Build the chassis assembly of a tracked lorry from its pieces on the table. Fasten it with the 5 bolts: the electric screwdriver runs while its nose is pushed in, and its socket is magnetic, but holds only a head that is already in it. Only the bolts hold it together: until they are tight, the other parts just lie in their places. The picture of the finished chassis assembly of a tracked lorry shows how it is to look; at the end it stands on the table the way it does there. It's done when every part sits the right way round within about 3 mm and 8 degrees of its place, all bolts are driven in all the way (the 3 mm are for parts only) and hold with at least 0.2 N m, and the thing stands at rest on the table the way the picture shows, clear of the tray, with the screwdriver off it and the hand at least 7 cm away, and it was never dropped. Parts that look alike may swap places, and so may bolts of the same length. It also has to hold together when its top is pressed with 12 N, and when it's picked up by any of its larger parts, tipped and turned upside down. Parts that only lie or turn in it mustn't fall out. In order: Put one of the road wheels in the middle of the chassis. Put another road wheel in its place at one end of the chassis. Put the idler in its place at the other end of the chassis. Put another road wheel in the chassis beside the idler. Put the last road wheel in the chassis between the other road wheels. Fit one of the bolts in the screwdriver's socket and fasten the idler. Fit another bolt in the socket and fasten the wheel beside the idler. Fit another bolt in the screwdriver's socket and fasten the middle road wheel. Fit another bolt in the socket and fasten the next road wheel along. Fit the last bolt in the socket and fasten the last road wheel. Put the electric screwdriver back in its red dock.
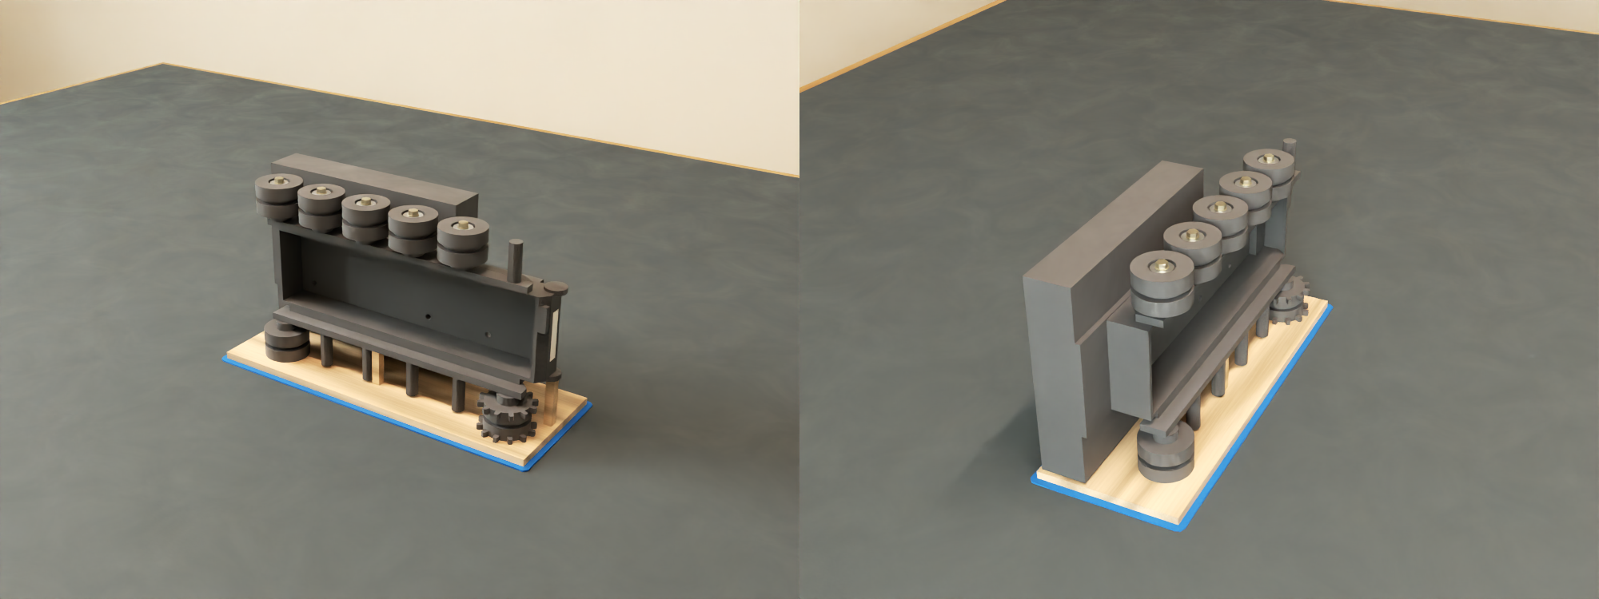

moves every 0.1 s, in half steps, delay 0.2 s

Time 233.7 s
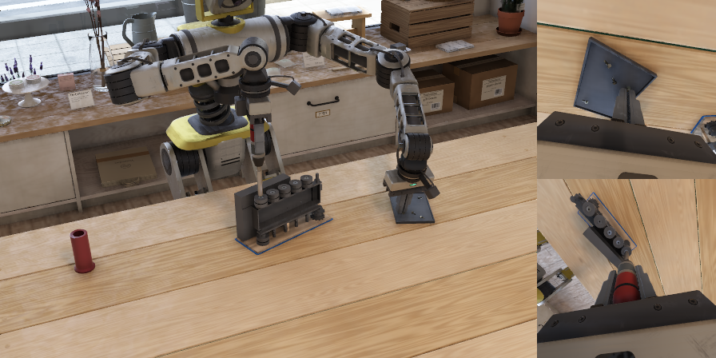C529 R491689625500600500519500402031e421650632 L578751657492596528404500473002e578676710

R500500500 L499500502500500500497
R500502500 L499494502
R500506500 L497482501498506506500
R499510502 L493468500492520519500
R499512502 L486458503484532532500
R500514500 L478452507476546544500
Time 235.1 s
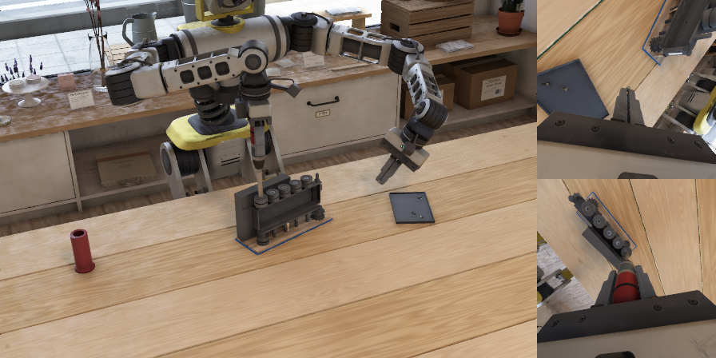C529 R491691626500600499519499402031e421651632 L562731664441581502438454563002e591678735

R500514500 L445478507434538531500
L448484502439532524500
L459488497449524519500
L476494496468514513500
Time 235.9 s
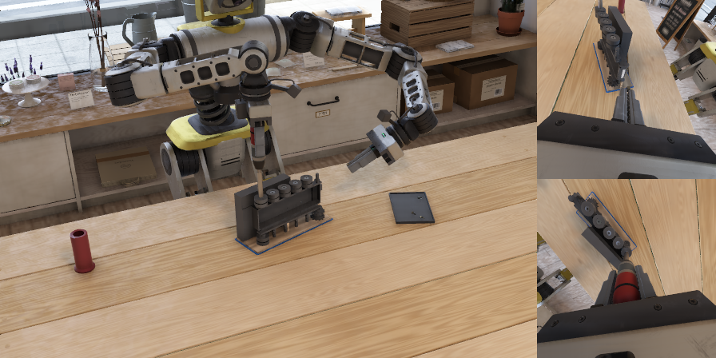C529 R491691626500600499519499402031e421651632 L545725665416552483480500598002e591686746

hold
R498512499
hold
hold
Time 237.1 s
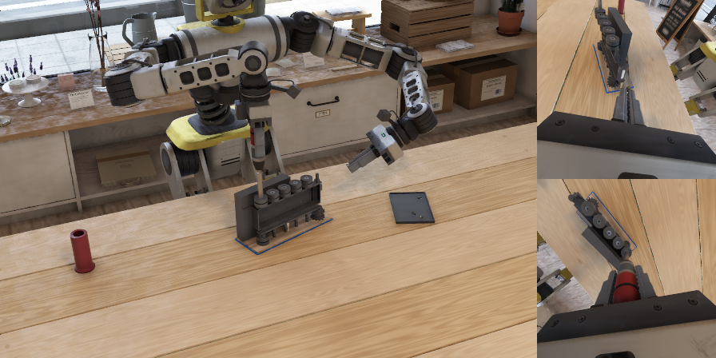C529 R491691626500600499519499402031e421652632 L546725665416552483480500598002e591686746

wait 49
R498504499
R500494500
R502482501
R512468508500494500500e514470504
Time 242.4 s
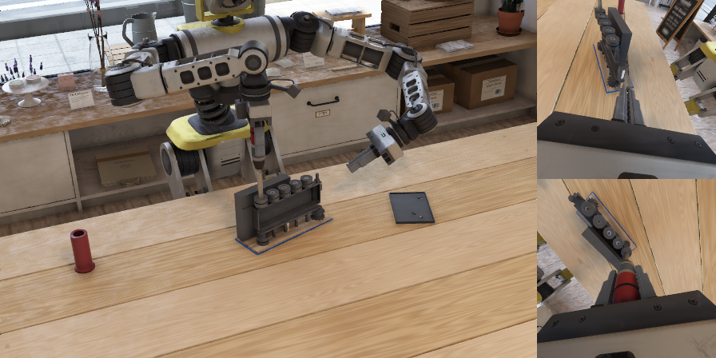C529 R491690626500600500519500402031e421651632 L546725665416552483480500598002e591686746

R529446521500484500500e528450509
R548446536500474500500
R566458548500466500500e565458518 L500502500
R579470559500462500500e575458525
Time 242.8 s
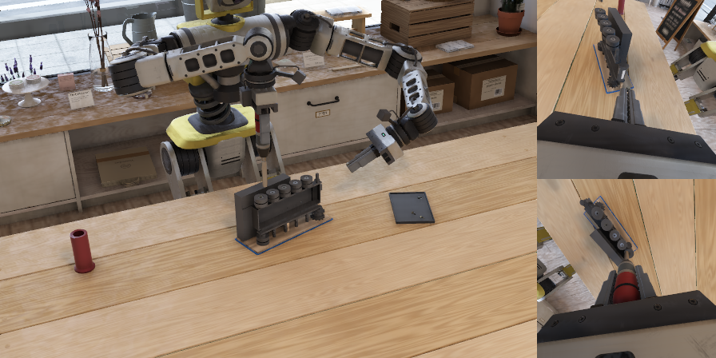C529 R497681630500600500529500404031e427644634 L546725665416552483480500598002e591685746

R585476563498462499500
R587486564499462497500
R587494564501462498500
R587498564501462498500
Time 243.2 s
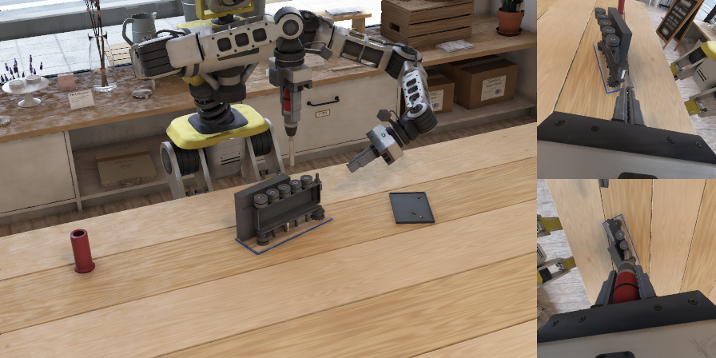C529 R514677643500600500555500417031e444638639 L546725665416552483480500598002e591686746

R588502567498462499500
R584512565498462499500
R579524559501462498500
R565534547501468498500
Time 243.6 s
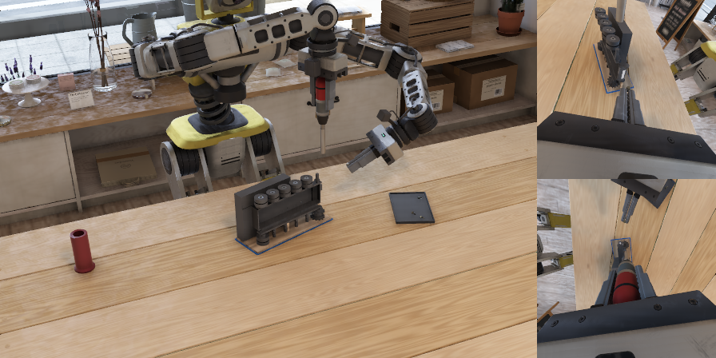C529 R531677655500600500574500433031e458638646 L546725665416552483480500598002e591686746

R541540532499478497500
R522534517498486499500
R507520504500494500500
R502508501
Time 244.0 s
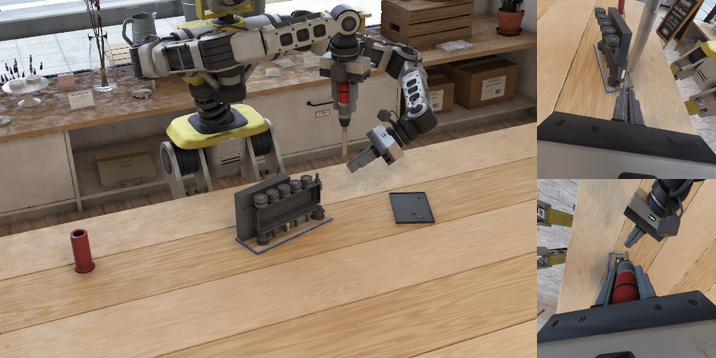C529 R543685664501600500586499450031e471641655 L546725665416552483480500598002e591686746

hold
hold
hold
hold
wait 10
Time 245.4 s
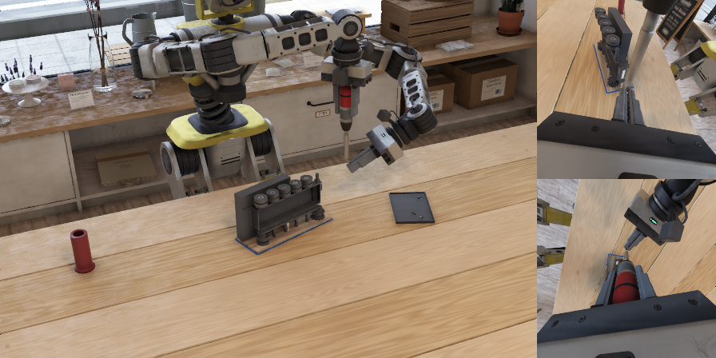C529 R544687664501600500587499451031e472643655 L546725665416552483480500598002e591686746

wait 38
R500502500
R502506501
R502510504
R504514505
R504516505
R503514502
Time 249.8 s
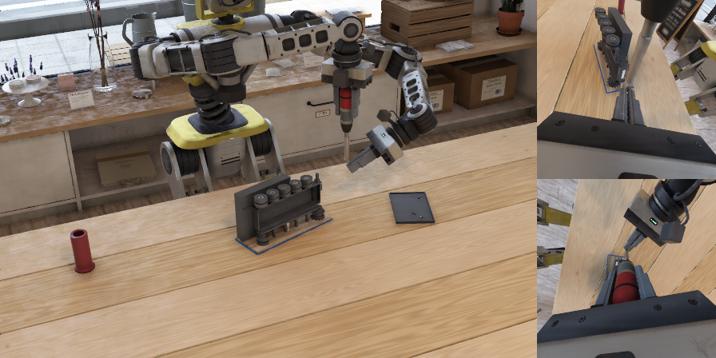C529 R544688665501600500587499451031e473644655 L546725665416552483480500598002e591686746

R502510501
hold
R500502500500510500500
R500500500500530500500 L500496500
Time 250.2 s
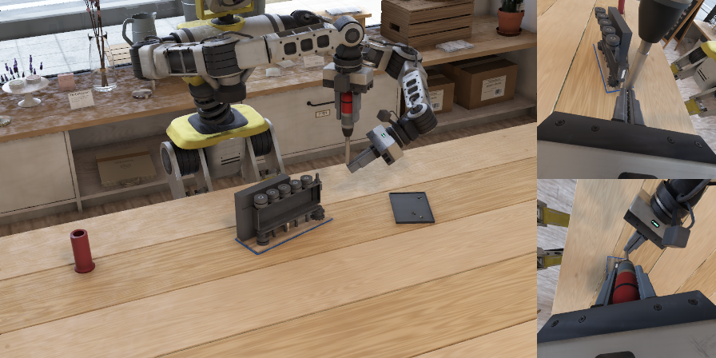C529 R545691665501600500587499451031e473645655 L546725665416552483480500598002e591686746

R500500500500554500500
R500500500500576500500
R500502500502590501500
R500502500502594501500
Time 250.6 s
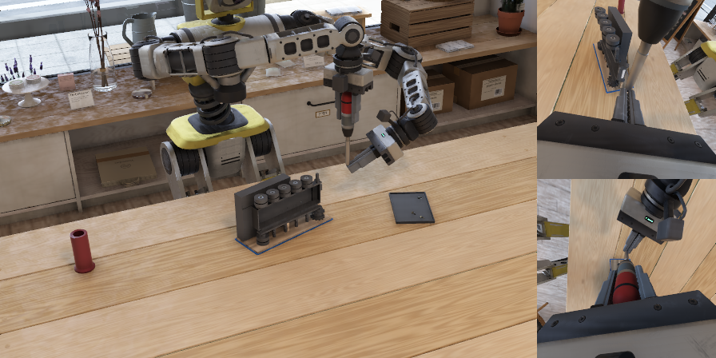C529 R545691665501600500570500428031e473645655 L546725665416552483480500598002e591686746

R500500500500594500500
R500498500501594503500
R500498500501594503500
R500500500499594502500
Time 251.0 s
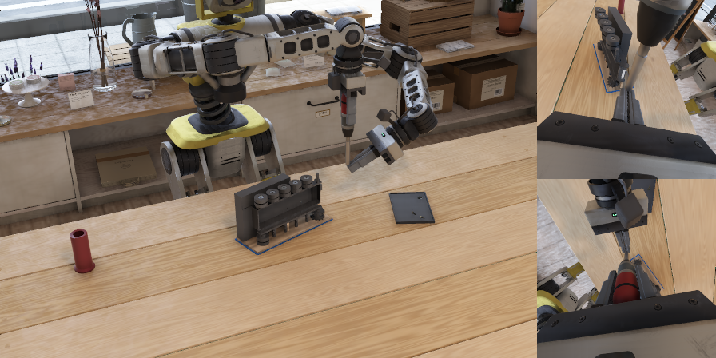C529 R545691665501600501508500400031e473643656 L546725665416552483480500598001e591686746

R500500500499590502500
R501500498501580503500
R501500498502564501500
R500498500500532500500
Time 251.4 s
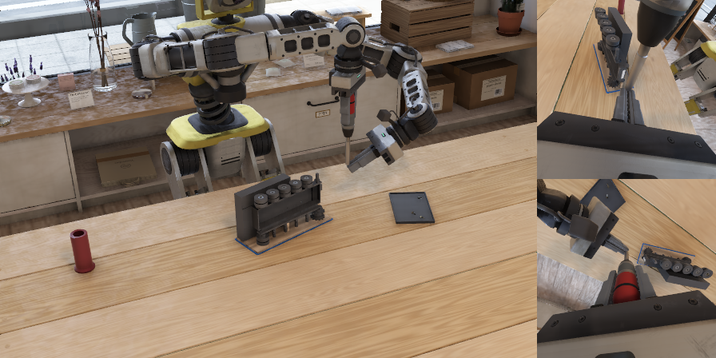C529 R545691665500600501444500417031e474642657 L546725665416552483480500598001e591686746

R499498502500504500500
R500498500
R500496500
hold
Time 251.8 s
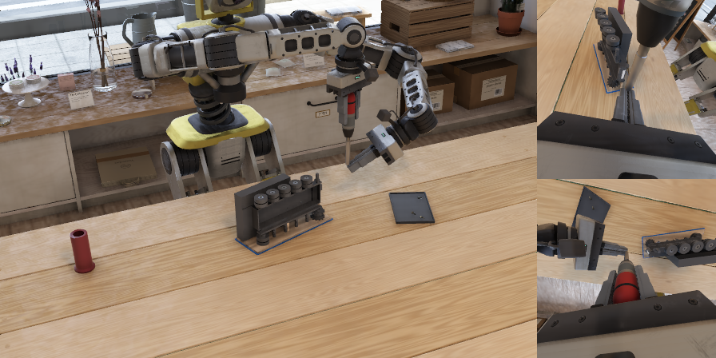C529 R545691665499600501429500430031e474642657 L546725665416552483480500598001e591686746

hold
hold
hold
hold
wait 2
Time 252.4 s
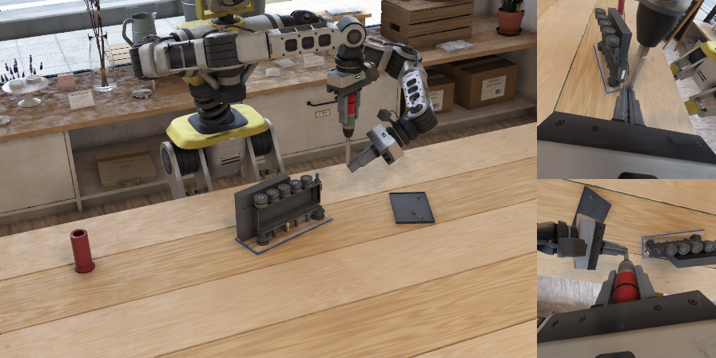C529 R545691665500600501429500430031e474642657 L546724665416552483480500598001e591686746

hold
hold
hold
hold
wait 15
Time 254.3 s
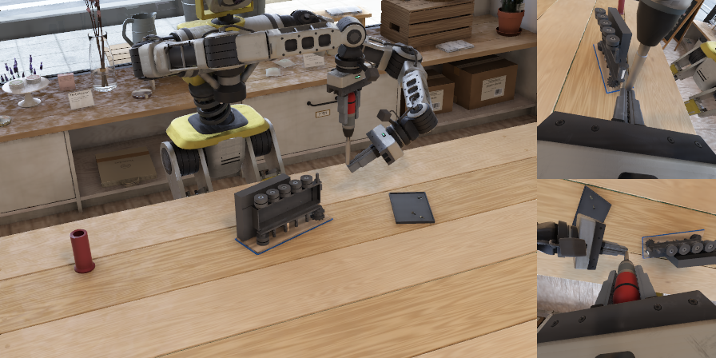C529 R545691665500600501429501430031e474642657 L546724665416552483480500598001e591686746

hold
hold
hold
hold
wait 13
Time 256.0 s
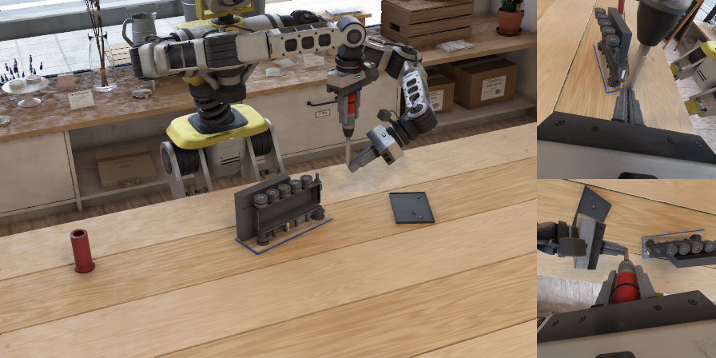C529 R545691665500600501429500430031e474642657 L546725665416552483480500598001e591686746

hold
hold
hold
hold
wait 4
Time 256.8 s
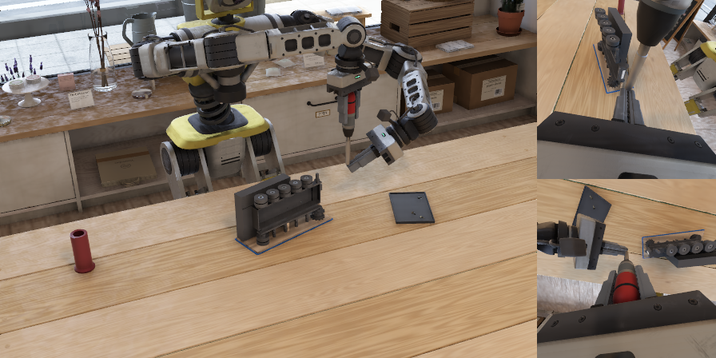C529 R545691665500600501429501430031e474642657 L546724665416552483480500598001e591686746

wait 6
L500500500500500500514
L500500500500500500508
hold
hold
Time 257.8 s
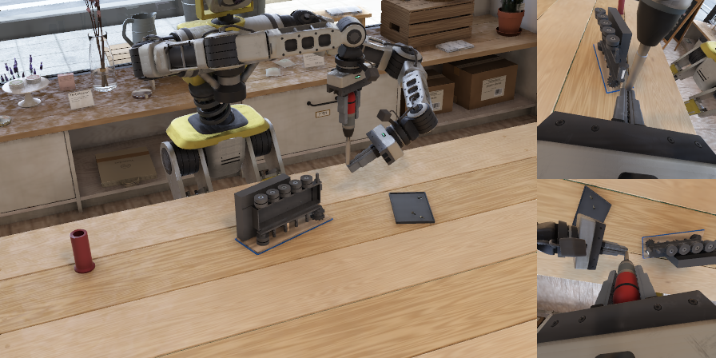C529 R545691665500600501429500430031e474642657 L546725665416552483480500598013e591686746

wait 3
R498488499 L502500501
R493476496 L509498501499500497500
R477460485 L528492501498500489500
R461452472 L546486499494502480500
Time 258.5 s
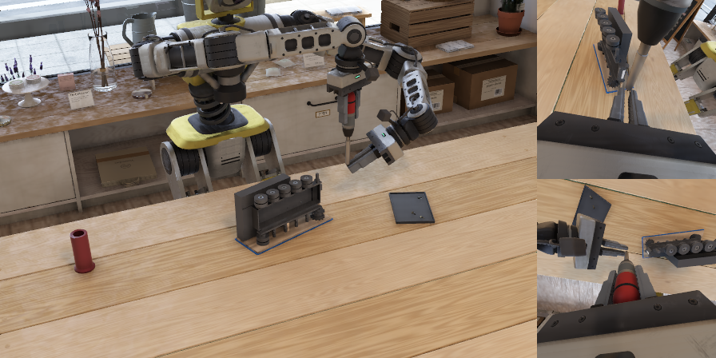C529 R545690665499600501429500430031e473641657 L546725665416552483480500598008e591685747

R440454456 L564492489492506461500
R425462446 L575504480490510446500
R415474437500500500500 L582516470490514439500
R413482436 L583528464492516435500
